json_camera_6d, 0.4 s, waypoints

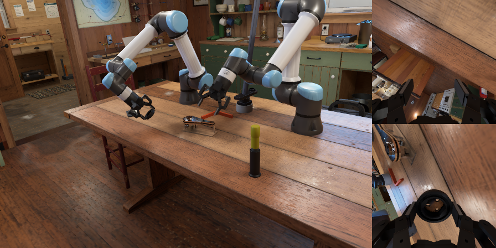R -213 -63 1629, 68 60 43, -70 70 12, 66. L 99 -72 1316, -51 86 1, 83 49 -26, 79. Camera 641, -8 -92 -38
{"right": {"position": [-0.213, -0.063, 1.629], "rotation": [0.226, 0.382, -0.896, -0.699, 0.704, 0.124], "gripper": 0.066}, "left": {"position": [0.099, -0.072, 1.316], "rotation": [0.231, 0.127, 0.965, 0.830, 0.492, -0.264], "gripper": 0.079}}

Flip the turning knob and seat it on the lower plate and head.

{"right": {"position": [-0.144, -0.083, 1.610], "rotation": [0.149, 0.489, -0.859, -0.354, 0.838, 0.416], "gripper": 0.050}, "left": {"position": [0.049, -0.099, 1.391], "rotation": [0.296, 0.324, 0.899, 0.602, 0.667, -0.439], "gripper": 0.083}}
